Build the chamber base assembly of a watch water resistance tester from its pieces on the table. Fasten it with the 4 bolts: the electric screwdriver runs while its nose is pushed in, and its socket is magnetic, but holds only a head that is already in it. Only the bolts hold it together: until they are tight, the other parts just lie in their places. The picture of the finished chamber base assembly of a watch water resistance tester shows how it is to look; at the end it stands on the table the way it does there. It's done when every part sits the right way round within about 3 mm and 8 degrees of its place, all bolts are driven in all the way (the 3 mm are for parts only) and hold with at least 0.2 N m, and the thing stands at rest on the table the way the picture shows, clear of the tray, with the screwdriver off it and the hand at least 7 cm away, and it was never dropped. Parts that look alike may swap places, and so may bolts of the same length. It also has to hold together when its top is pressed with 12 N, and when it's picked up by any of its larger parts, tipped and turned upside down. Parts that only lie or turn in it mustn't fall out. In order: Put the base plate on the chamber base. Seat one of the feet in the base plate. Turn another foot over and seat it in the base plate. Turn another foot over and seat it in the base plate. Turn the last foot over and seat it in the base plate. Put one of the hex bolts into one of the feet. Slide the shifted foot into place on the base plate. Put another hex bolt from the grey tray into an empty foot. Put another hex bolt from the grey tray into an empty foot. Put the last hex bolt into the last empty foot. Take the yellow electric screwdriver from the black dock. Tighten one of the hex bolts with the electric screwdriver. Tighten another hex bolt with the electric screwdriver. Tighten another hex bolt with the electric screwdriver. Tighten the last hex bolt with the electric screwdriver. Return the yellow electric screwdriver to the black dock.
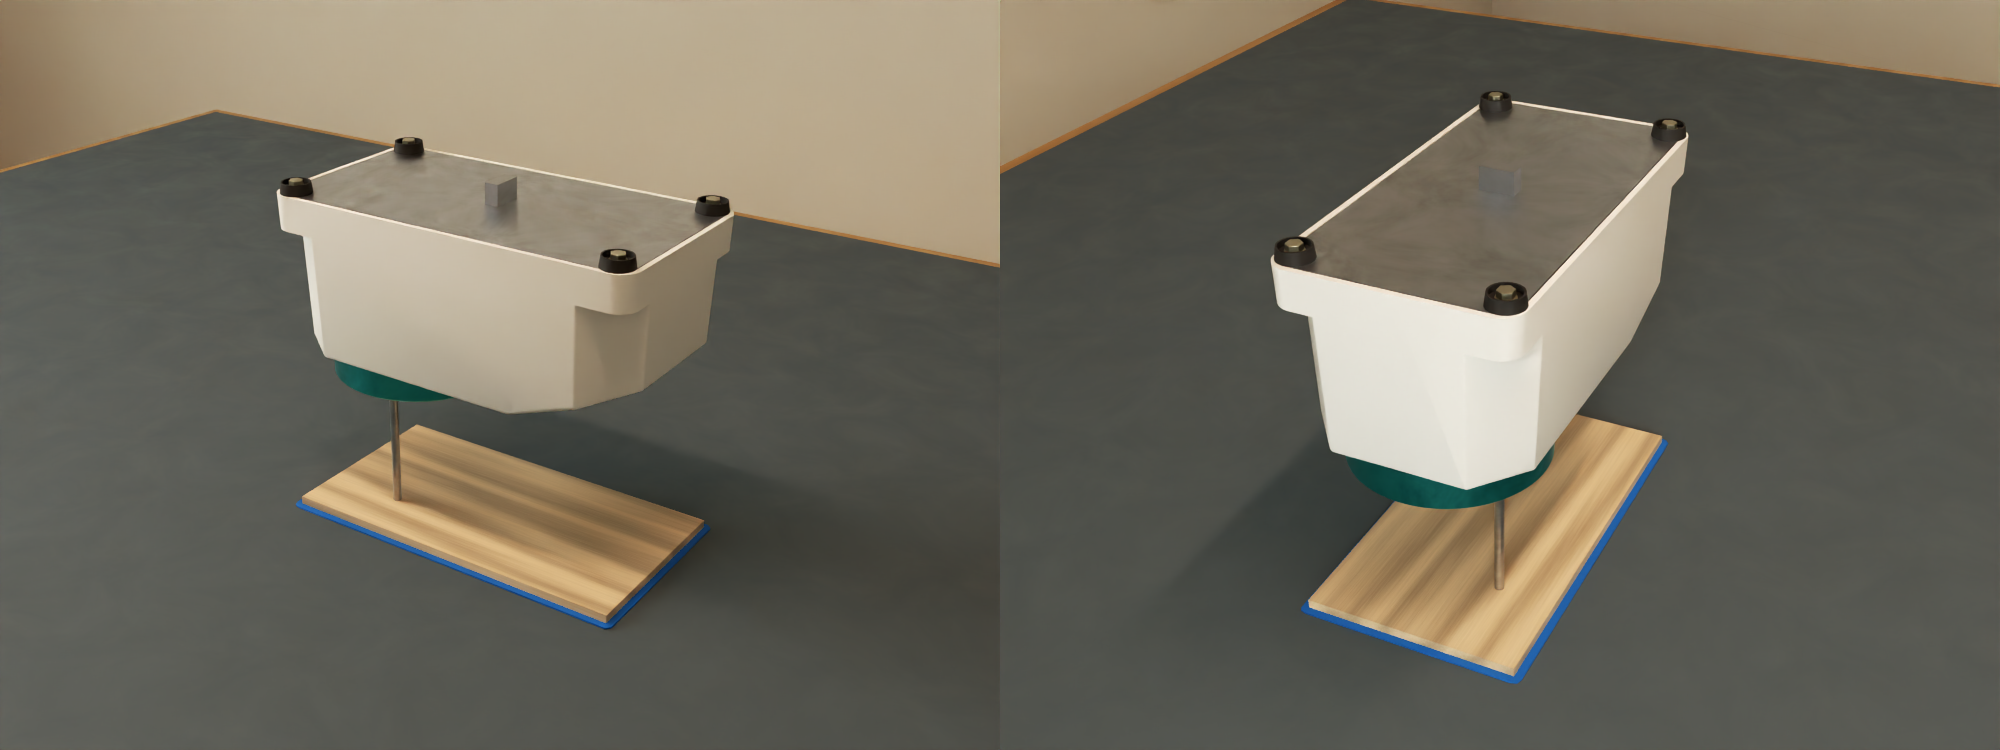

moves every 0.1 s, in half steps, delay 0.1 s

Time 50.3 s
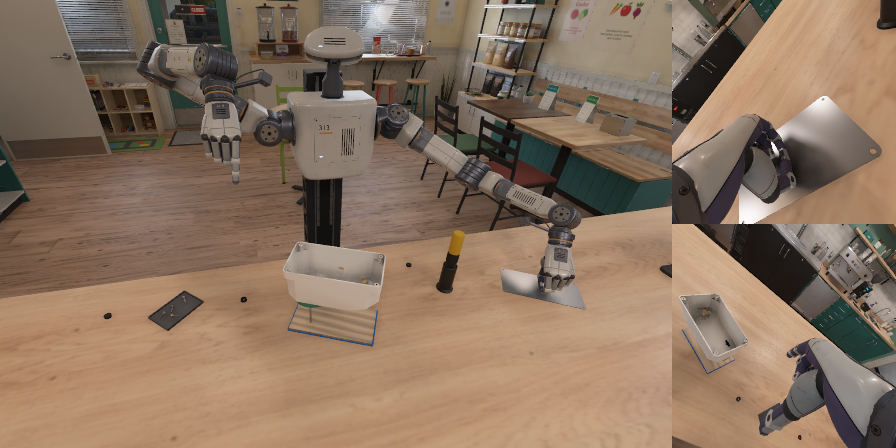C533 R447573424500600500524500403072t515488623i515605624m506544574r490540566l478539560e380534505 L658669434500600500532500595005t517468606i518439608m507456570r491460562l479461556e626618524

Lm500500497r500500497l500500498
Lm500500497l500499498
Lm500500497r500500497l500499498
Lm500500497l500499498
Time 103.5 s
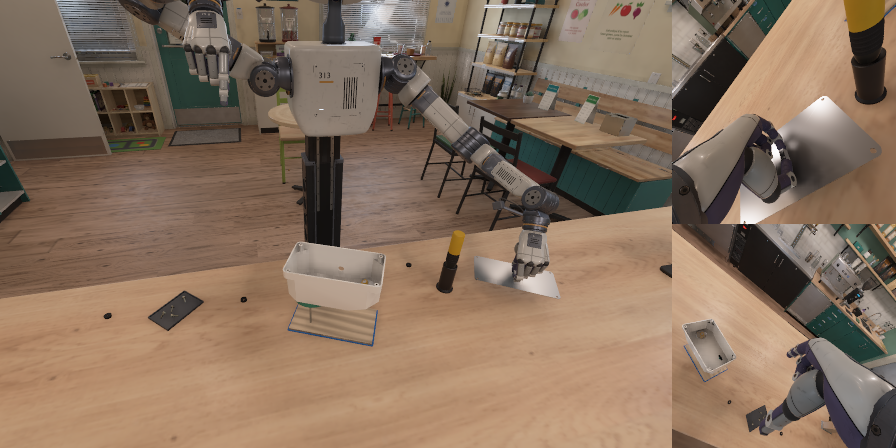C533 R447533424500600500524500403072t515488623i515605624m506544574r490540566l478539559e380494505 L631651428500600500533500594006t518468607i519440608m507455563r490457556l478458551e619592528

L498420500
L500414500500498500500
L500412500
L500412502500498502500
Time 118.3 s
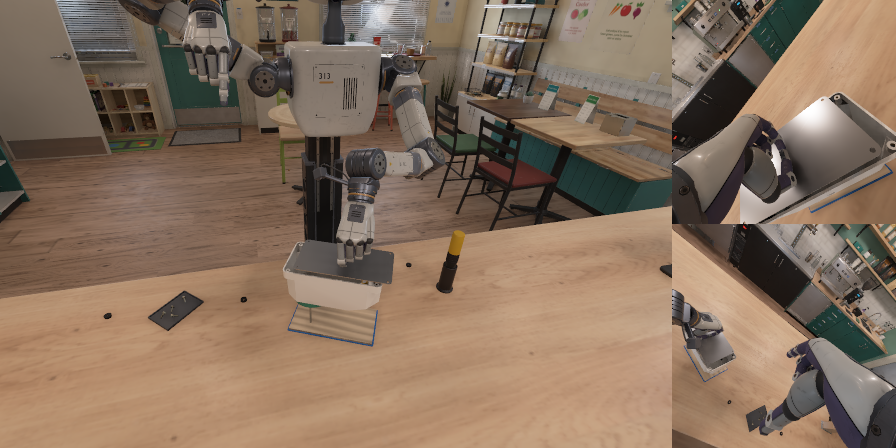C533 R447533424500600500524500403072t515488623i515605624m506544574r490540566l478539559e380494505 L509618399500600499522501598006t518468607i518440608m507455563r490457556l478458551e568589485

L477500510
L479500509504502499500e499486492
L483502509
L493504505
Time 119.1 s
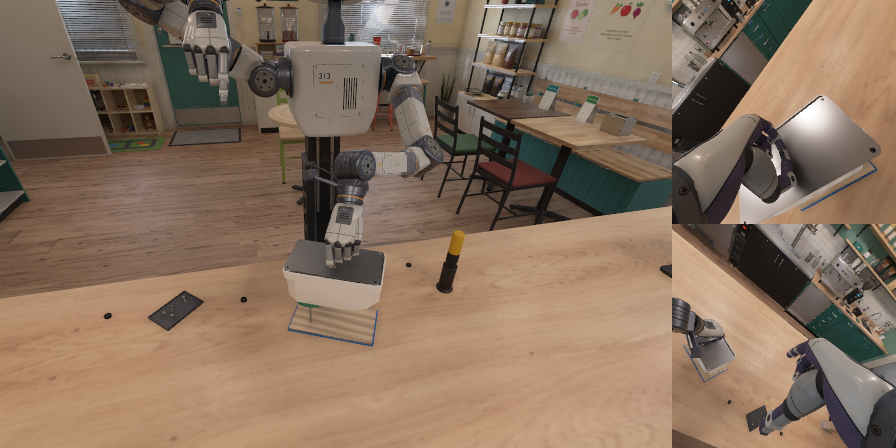C533 R447533424500600500524500403072t515488623i515605624m506544574r490540566l478539559e380494505 L504620401501600502524498597006t518468607i518440608m507455563r490457556l478458551e566587483

L504500497
L503500495
L503500495e503492495
L501500494500498500500
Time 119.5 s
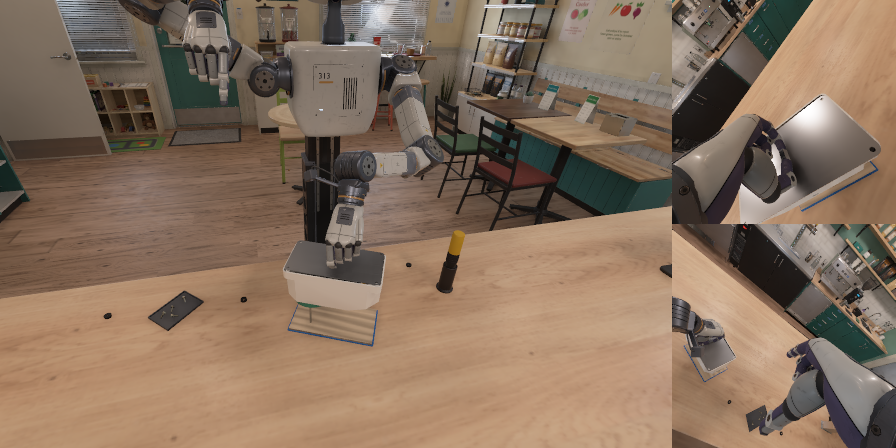C533 R447533424500600500524500403072t515488623i515605624m506544574r490540566l478539559e380494505 L504620401501600502524498597006t519468607i519440608m507455563r490457556l478458551e566587483

L499498494e507486493
L499500496496500501500
L500502500494500501500e514494498
L498500500
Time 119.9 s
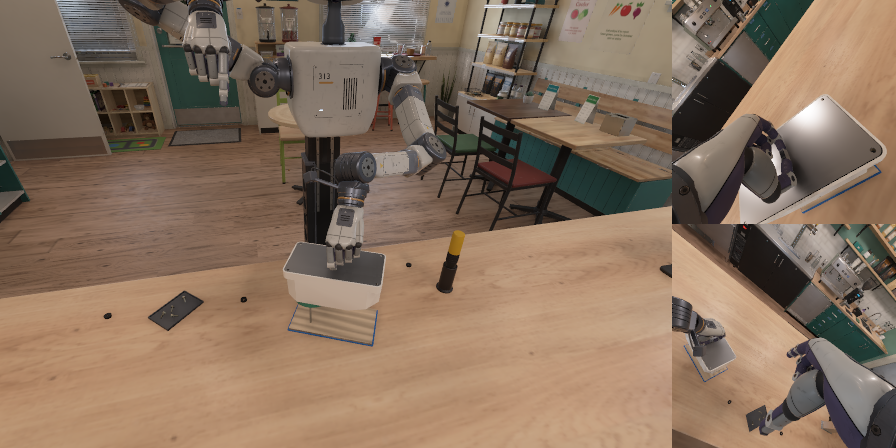C533 R447533424500600500524500403072t515488623i515605624m506544574r490540566l478539559e380494505 L504621400501600501523499597006t519468607i519440608m507455563r490457556l478458551e567585482

L498500502t500494497i501507497
hold
L499502504500500500500i501507497
hold
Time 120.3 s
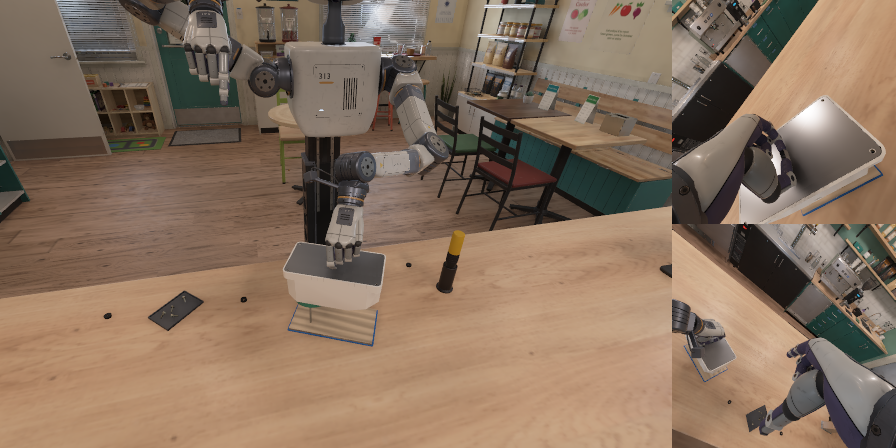C533 R447533424500600500524500403072t515488623i515605624m506544574r490540566l478539559e380494505 L504620400501600499523501597005t518468606i519441608m507455563r490457556l478458551e568584482

Lt500494498
L502504502
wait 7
L502508500t500497498i501504498
Lt500499500i500501500
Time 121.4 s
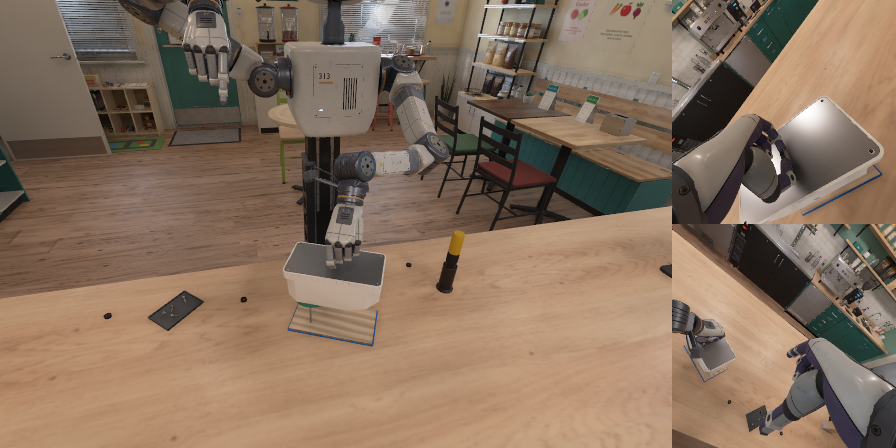C533 R447533424500600500524500403072t515488623i515605624m506544574r490540566l478539559e380494505 L504620400500600499523501597004t518467606i519441608m507455563r490457556l479458551e569585482

Lt500502500i500498500
Lt500505502i499496500
Lt499510500i499490499m500501502r500501502l500501502
Lt499507500m500501506r500502506l500501504
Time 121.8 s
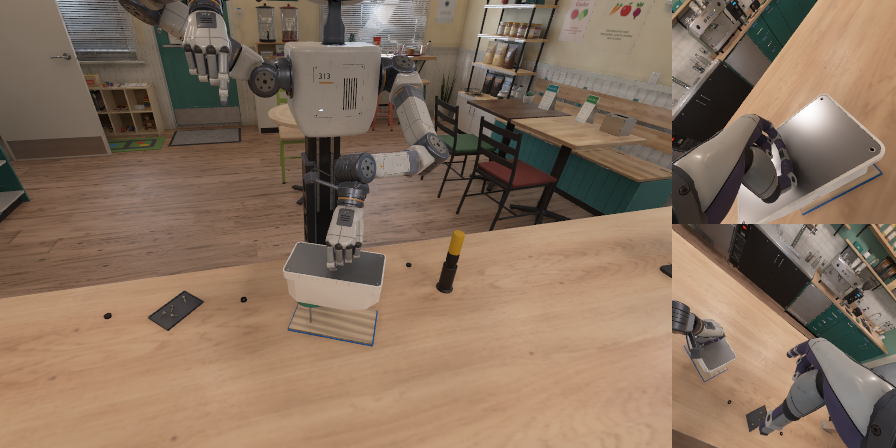C533 R447533424500600500524500403072t515488623i515605624m506544574r490540566l478539559e380494505 L504621400501600499523501597012t518472607i518436608m507455563r490457556l479459551e569585482

Li499494500r500503507l500502505
Li499499500m500500506r500502506l500502505
Lm500500506r500501504l500501504
hold
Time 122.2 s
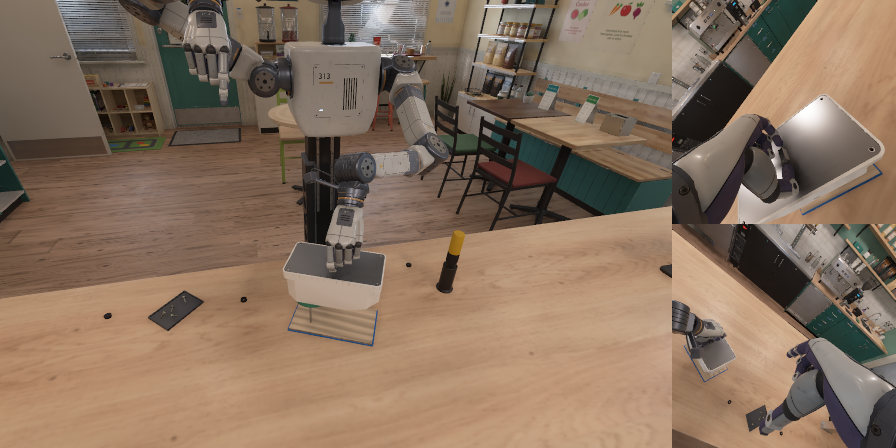C533 R447533424500600500524500403072t515488623i515605624m506544574r490540566l478539559e380494505 L504621400501600499523501597018t517476607i517430608m507456571r490460564l479461558e569585482

Ll500500502
Lm500500501r500500501
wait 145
R498500500
R493502497
R483504495498500500500
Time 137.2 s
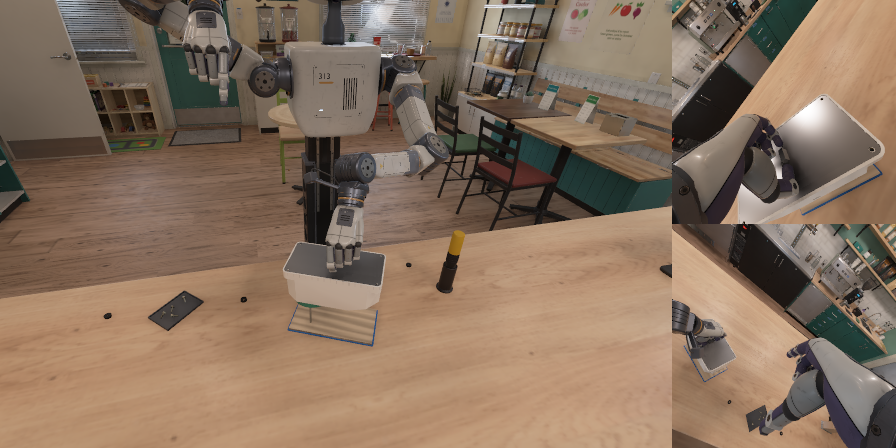C533 R447533424500600500524500403072t515488623i515605624m506544574r490540566l478539559e380494505 L504621400501600499523501597018t517476607i517430608m507456574r490460566l479461560e569585482

R470508491498502500500
R457512486496502499500e472542500
R449518484496504499500
R442524481496504499500e463566498
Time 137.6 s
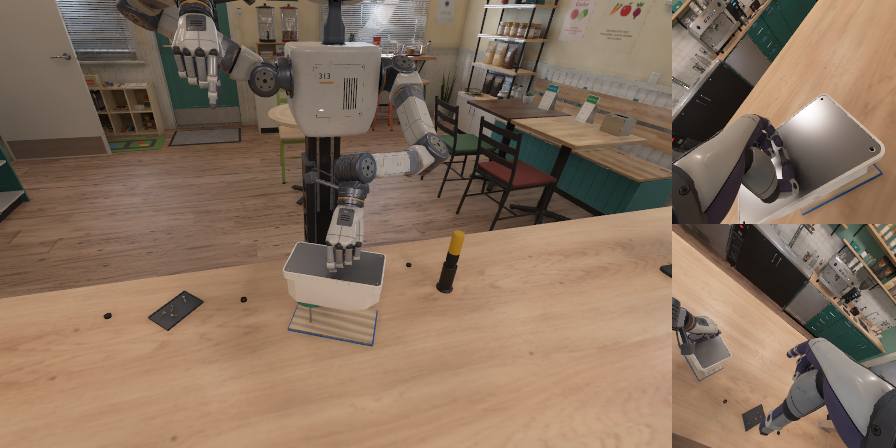C533 R440535422500600497523497403072t515488623i515605624m506544574r490540566l478539559e375502505 L504621400500600499523501597018t517476607i517430608m507456574r490460566l479461560e569585482

R436532480496504501500
R434542478494504501500e463588498 L500500500
R434552478496504501500
R436564478498504500500
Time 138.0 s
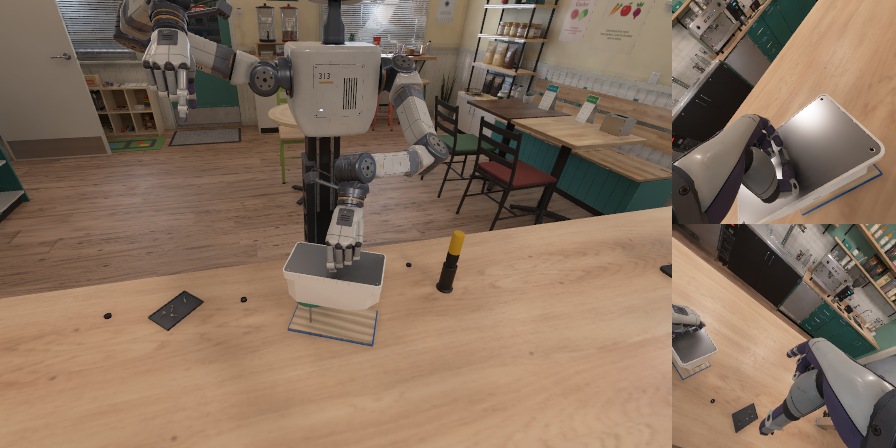C533 R428541418500600494521494402072t515488623i515605624m506544574r490540566l478539559e369515505 L504621400500600499523501597018t517476607i517430608m507456574r490460566l479461560e569585482

R440570477498504500500
R450578478
R462586478
R475590480502502502500
